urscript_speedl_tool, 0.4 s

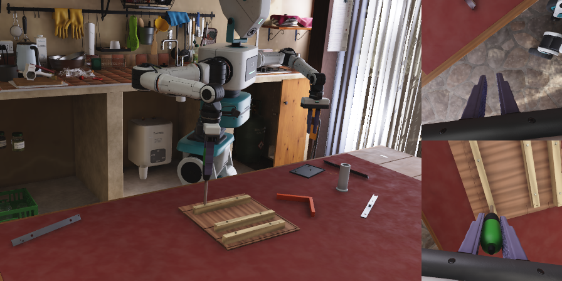R 18 539 1428, -1 100 -1, 14 -1 -99, 30. L 533 590 2173, 0 100 0, -99 0 -12, 20. Base. Camera 702, 2 29 96, 100 -5 0

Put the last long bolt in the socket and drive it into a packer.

speedl(in_tool([0.000, 0.000, 0.002, 0.00, 0.00, 0.00]), a=5) # right
rq_move(255) # right
speedl(in_tool([0.000, 0.000, 0.000, 0.00, 0.00, 0.00]), a=5) # left
rq_move(215) # left
set_base([0.000, 0.000, 0.000])
